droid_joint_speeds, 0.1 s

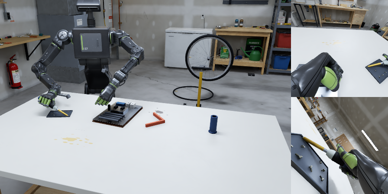R joints 31 37 -62 85 -46 -50 84, 611 -246 800, 67 -30 -68, 73 17 66, 0, tips 65 97 77, 21 31 75, 5 28 63, -11 28 59, -27 38 70. L joints 74 30 -95 58 119 -31 13, 638 95 858, -17 -61 -77, -98 15 10, 0, tips 21 -44 80, 17 -47 124, 6 -44 74, -10 -40 66, -22 -38 60. Torso joints 424. Base. Camera 2139 335 1476, -93 4 -36, 4 100 0

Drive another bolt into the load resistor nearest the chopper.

[0.01, -0.03, 0.00, -0.01, 0.00, -0.01, -0.02, 0.99, 0.000, 0.000, 0.000, 0.000, 0.000, 0.000, 0.000, 0.000, 0.000, 0.000, 0.000, 0.000, 0.000, 0.000, 0.000, 0.00, 0.00, 0.00, 0.00, 0.00, 0.00, 0.00, 1.00, 0.000, 0.000, 0.000, 0.000, 0.000, 0.000, 0.000, 0.000, 0.000, 0.000, 0.000, 0.000, 0.000, 0.000, 0.000, 0.000, 0.000, 0.000, 0.00]
